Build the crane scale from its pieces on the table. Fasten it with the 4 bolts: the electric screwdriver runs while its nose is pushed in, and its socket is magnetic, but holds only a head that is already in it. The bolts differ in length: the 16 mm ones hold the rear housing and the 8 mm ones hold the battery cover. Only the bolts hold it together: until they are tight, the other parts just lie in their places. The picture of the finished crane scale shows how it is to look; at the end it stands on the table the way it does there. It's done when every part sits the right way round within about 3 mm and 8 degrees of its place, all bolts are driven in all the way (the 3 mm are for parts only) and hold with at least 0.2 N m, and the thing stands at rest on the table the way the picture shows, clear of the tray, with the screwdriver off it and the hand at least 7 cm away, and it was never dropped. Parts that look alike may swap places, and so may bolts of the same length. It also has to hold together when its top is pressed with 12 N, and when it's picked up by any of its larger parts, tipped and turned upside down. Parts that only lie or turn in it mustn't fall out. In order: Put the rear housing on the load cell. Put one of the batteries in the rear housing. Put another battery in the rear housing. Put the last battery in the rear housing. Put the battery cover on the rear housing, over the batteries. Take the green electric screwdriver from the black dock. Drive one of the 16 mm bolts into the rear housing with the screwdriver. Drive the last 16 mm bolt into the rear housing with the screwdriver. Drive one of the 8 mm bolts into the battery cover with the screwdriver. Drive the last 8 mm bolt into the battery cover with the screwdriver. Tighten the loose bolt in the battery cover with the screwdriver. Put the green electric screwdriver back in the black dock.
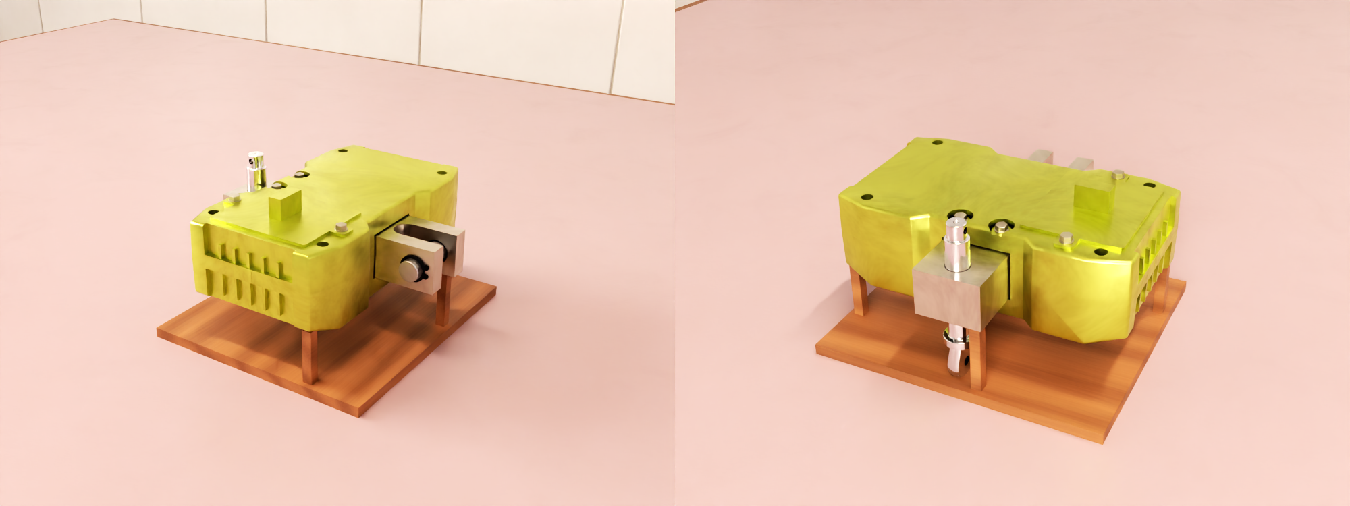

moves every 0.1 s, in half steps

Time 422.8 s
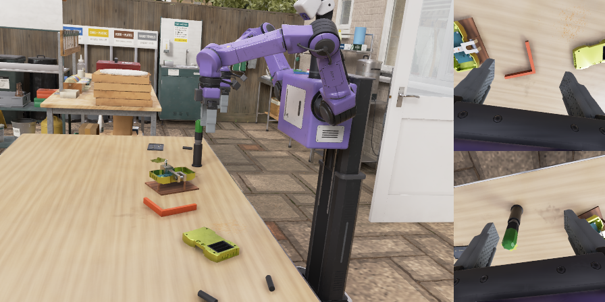C515 R501576697501600500523499403094e544494764 L490573582499600501524501403094e572496573

hold
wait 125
B503500503
R498500493500498500500 L507500492500498500500 B514500514
R492500477500494500500 L520500475500494500500 B529501530
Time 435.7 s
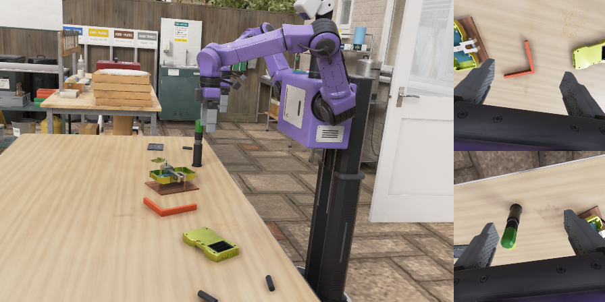C515 R499576696500600499525499403094e541494762 L491572581499600501526501403094e571496572

R484502456501488498500 L528504454500488500500 B542502544
R482504447501488498500 L532508447501488498500 B546502547
R491502462500490500500 L528506462501490498500 B541501541
R504498493499498502500 L512500495501498498500 B528501527
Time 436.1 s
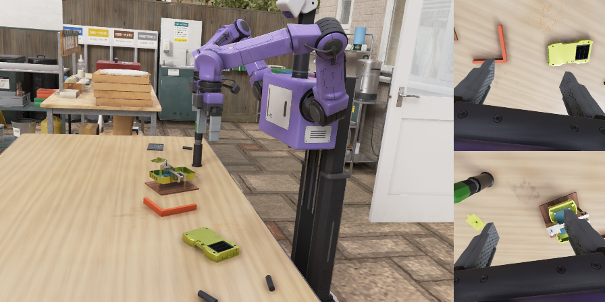C515 R478577669501600500543500410094e510493743 L491574555499600501544501410094e575496561

R512494529499506502500 L488492528500506500500 B514500509
R514496558498514501500 L459490553499514502500 B512500486
R509498576498518501500e527512562 L436494567498518501500 B523499465
R500504575498520499500e515538584 L418502572498520499500e429510529 B536498449
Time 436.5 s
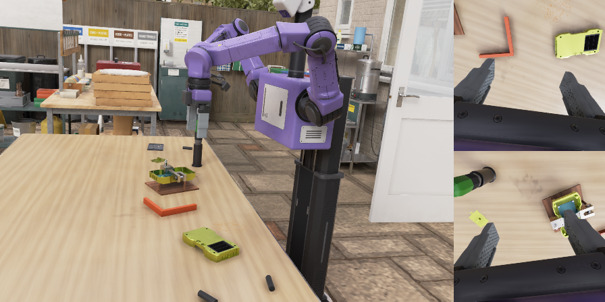C515 R475575677499600499535499406094e509494748 L479572561498600501536501407094e558496562

R494508563501520496500e498560589 L416510565501520498500 B542498443
R499506546501514496500e493558571 L441508549501514498500 B540498447
R508500523 L484498525 B532499458
R510494495501498502500e498488487 L521490492499498504500 B518500475
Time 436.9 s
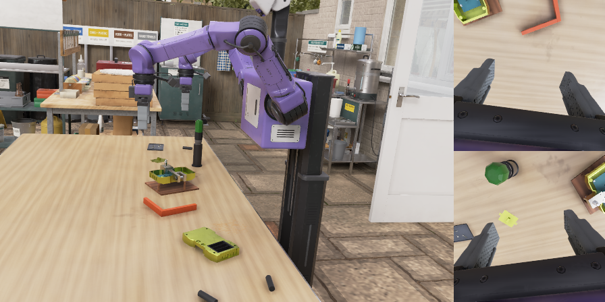C515 R462577697502600498511498401094e508503766 L437574584501600501512500401094e519498567

R502494465501490502500e489464453 L542490456501490504500
R495494448502486501500 L548496437501486502500
R491496452502486501500e484470449 L541500441502486501500
R488502471 L521502465
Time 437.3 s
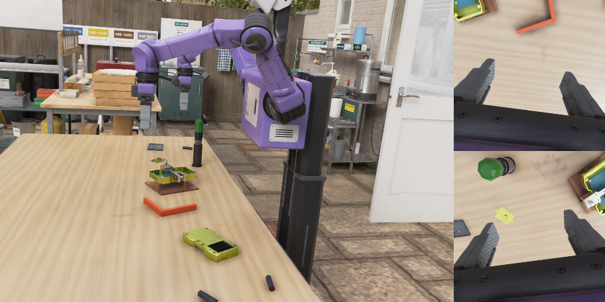C515 R461576691501600500517500401094e505497758 L442573577499600501517501402094e523496563

Re502486478
R496502499e509486484 L502498499
L504498499
L505500497500498500500
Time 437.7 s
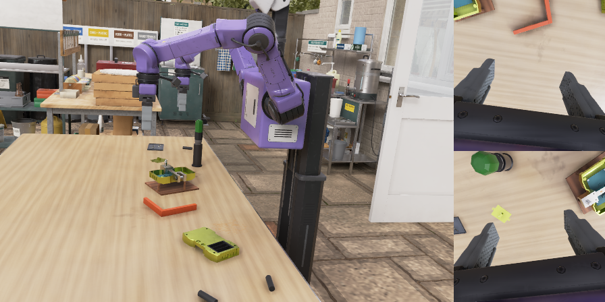C515 R460577689501600500518499402094e506494754 L443573575499600501519501402094e524497561

R501498498
hold
hold
hold
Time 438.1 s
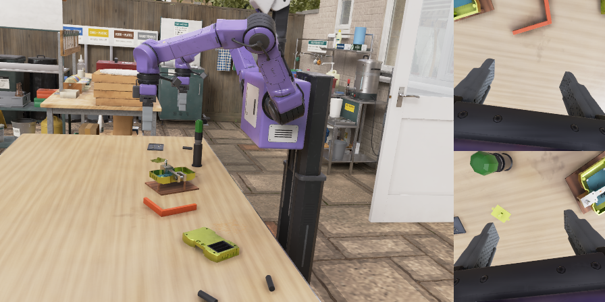C515 R460576689501600500518499402094e506494754 L443573575499600501520501402094e524496562

hold
R501504498 L501504498
R500516500e500516500 L500516500e500516500
R500532500e500532500 L500532500e500532500
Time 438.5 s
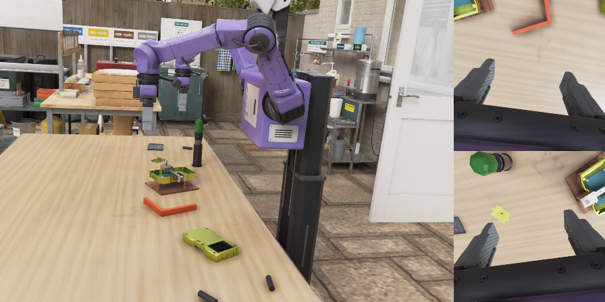C515 R460577689500600500518500402094e506495754 L443574575499600501520501402094e524497562

R500542500e502544501 L500542500e502544501
R500536500e502540501 L500536500e502540501
R500522500 L500522500
hold
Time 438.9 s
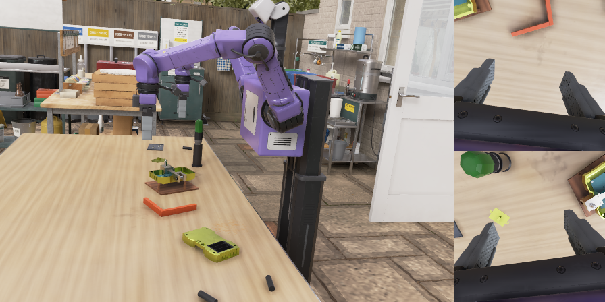C515 R460584689501600500518500402094e506502754 L443581575499600501520501402094e524504562

hold
hold
R500500500 L500500500
hold
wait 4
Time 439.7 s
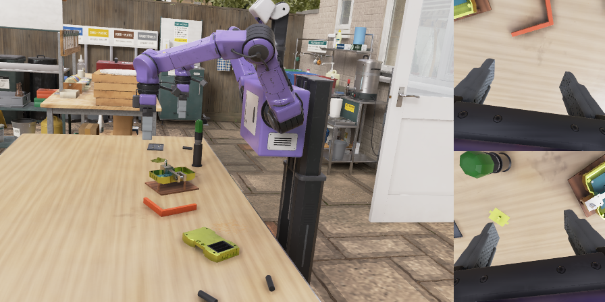C515 R460584689501600500518500402094e506502754 L443581575499600501520501402094e524504562

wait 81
R492504506500504500472e494508507 L501506490500494500500
R478510518500510500500 L501516475500486500500
R454518534500518500500e481518513 L504534451500470500500
R433526551500528500500 L509550429500454500500
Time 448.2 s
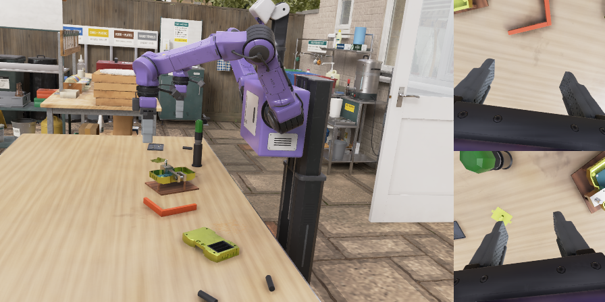C515 R456585692500600500513499401066e505503755 L444583571499600501528501404094e524505561

R419532561500538500500 L516558417500440500500
R413536568500544500500 L524558413500432500500
R412538570502548501500e469518499 L531556417500428500500e513504485
R413538574501552502500 L540552422500426500500
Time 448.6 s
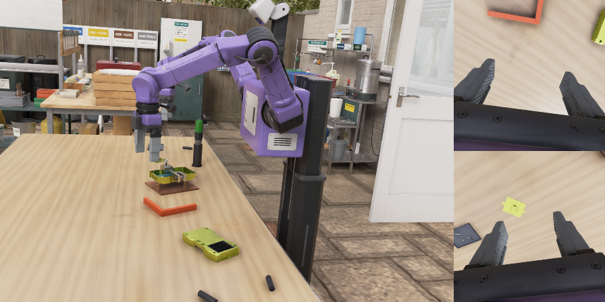C515 R441592703501600499487499401066e499506755 L448594556499600501563501423094e526506558

R416540577501554502500 L546550430498426499500
R423542583499556502500 L552546436498426499500
R438546594502558501500e477520506 L558544444498428499500e521490500
R459546603501560502500 L565540450500428500500
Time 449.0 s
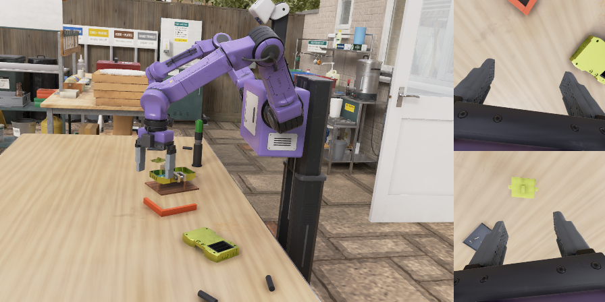C515 R426599718501600499454500411066e494510755 L457603544499600500591501460094e529505557

R486546609501560502500 L570538454500428500500
R512544606499560502500e524508532 L575534458500426500500
R534540602499560502500 L579534459498426499500
R554536598500560500500 L582536462498428499500
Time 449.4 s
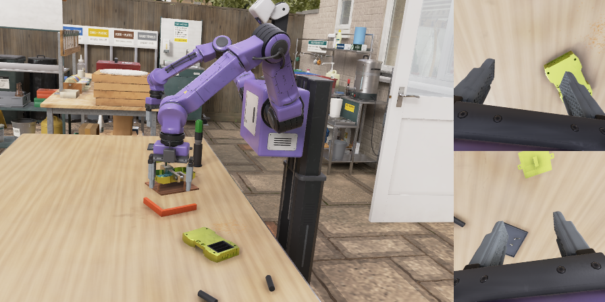C515 R426608737500600499424499435066e497512760 L471610536499600500600501505094e533502559

R566534593502560501500e556488529 L584540463498428499500
R574532589502558499500e552480514 L587548461500430500500
R575534585501556498500e539466487 L580554463500434500500
R575534585501554498500e524458463 L567558470500444500500
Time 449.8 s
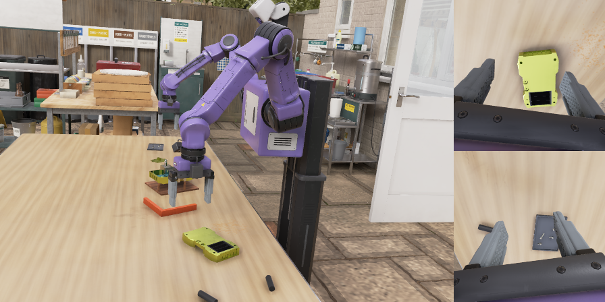C515 R438614753500600499406500466066e506509763 L487618529499600499588501548094e534501559

R573536584500552500500e509460455 L549554477500456500500
R570542586502548501500e496472459 L529548486501470498500
R564546580502542501500e483486468 L514534494499482498500
R553550566502536499500e471500479 L504518499498492499500
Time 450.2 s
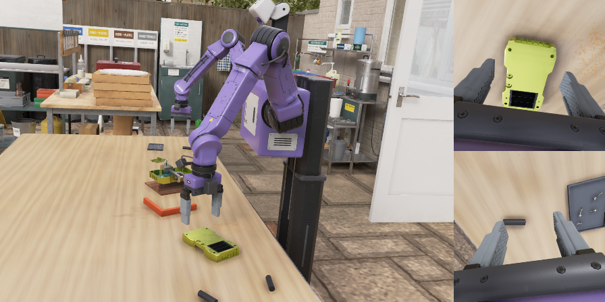C515 R451621769499600499400499497066e506503756 L494627526500600499575501566094e531504557

R540550547501528498500e468508488
R525546528500520500500
R512532514
R505518504502504501500
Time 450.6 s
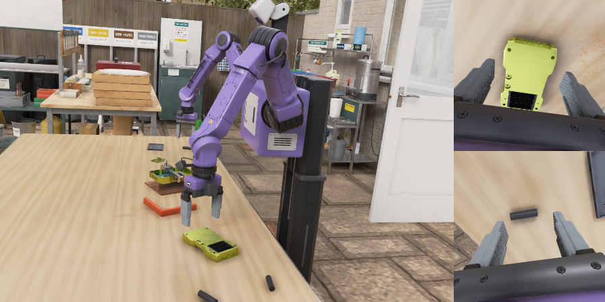C515 R456630775499600499401499511066e502506756 L494628526500600498574501567094e531504557

hold
hold
hold
hold
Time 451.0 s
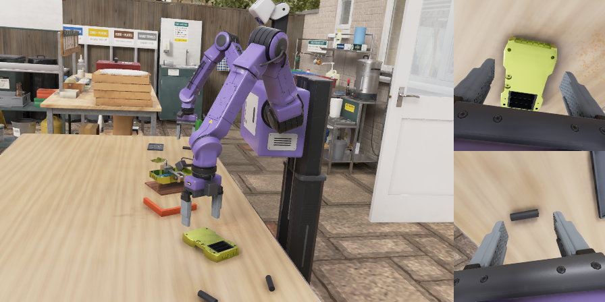C515 R456630775499600500401499511066e501506756 L494628526500600498574501567094e531504557

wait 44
L502502501
L502514501
L502528499
L501540498
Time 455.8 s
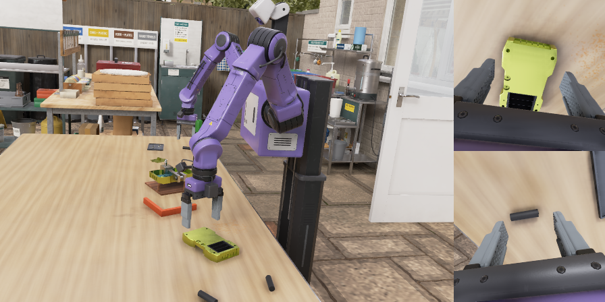C515 R456630775499600500401499511066e501506756 L494630526500600498574501567094e530505556

L499544498
L499542498
L500536500
L502532501
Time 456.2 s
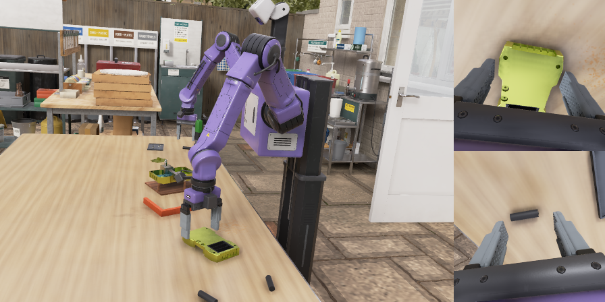C515 R456630775499600500401499511066e501506756 L494638526500600499574501567094e526509553

L500526500
L500518500
hold
hold
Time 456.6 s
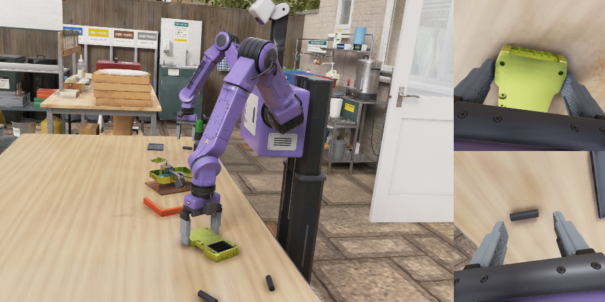C515 R456630775499600500401499511066e501506756 L494641526500600498574501567094e524512552

L500498500500500500460
L500498500500500500460
L500500500500500500460
L500500500500500500490e506500493
